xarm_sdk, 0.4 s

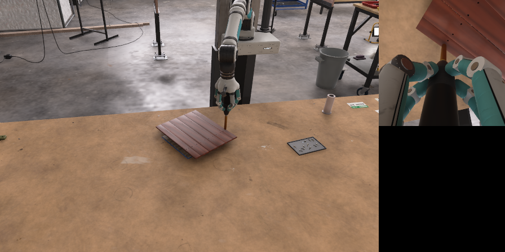R 711 -252 172, -2 6 -100, -97 -22 1, 26, tips 0 -21 146, 20 -7 146, 11 18 146, -13 16 146, -20 -7 146. Base. Camera 1864 -585 864, -82 11 -56, 14 99 0
arm.set_servo_cartesian([710.8, -252.1, 171.7, 179.7, 3.6, -77.0])
arm.set_gripper_position(142)
arm.move_thumb(0.0, -21.3, 146.0)
arm.move_index(20.2, -6.9, 146.3)
arm.move_middle(11.2, 18.1, 146.0)
arm.move_ring(-13.0, 16.4, 145.6)
arm.move_little(-20.0, -6.6, 145.8)
base.move(0.0, 0.0, 0.0)

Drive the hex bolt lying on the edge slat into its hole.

arm.set_servo_cartesian([707.6, -250.1, 160.7, 179.3, 3.9, -77.0])
arm.set_gripper_position(60)
arm.move_thumb(0.0, 3.4, 131.2)
arm.move_index(-12.5, 3.9, 122.5)
arm.move_middle(-7.4, -10.0, 123.0)
arm.move_ring(6.8, -9.3, 122.9)
arm.move_little(11.0, 4.2, 123.0)
base.move(-0.1, 0.0, 0.0)
